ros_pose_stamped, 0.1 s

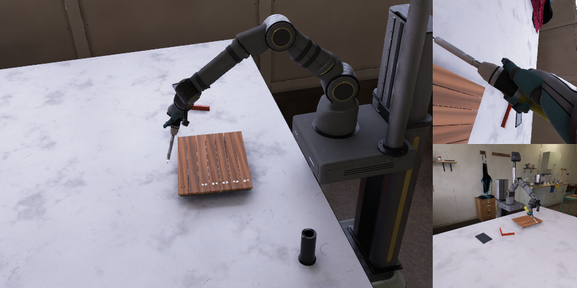R 543 -147 902, -38 -32 -87, 78 -62 -11, 0, tips 57 80 66, 17 26 62, 4 23 52. Base. Camera 614 1220 1802, -10 -80 -59, -98 17 -6
pose: {position: {x: 0.5427, y: -0.1469, z: 0.9025}, orientation: {x: 0.866, y: 0.431, z: -0.246, w: 0.060}}
gripper: {position: 0.0000}
thumb: {thumb_x: 0.0565, thumb_y: 0.0799, thumb_z: 0.0655}
index: {index_x: 0.0174, index_y: 0.0260, index_z: 0.0621}
middle: {middle_x: 0.0040, middle_y: 0.0228, middle_z: 0.0520}
base: {forward: 0.0000, left: 0.0000, turn_left: 0.000}

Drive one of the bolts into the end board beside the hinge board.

pose: {position: {x: 0.5702, y: -0.1011, z: 0.9183}, orientation: {x: 0.779, y: 0.534, z: -0.317, w: 0.088}}
thumb: {thumb_x: 0.0545, thumb_y: 0.0803, thumb_z: 0.0666}
index: {index_x: 0.0179, index_y: 0.0247, index_z: 0.0572}
middle: {middle_x: 0.0044, middle_y: 0.0266, middle_z: 0.0489}
base: {forward: 0.0000, left: 0.0001, turn_left: 0.000}
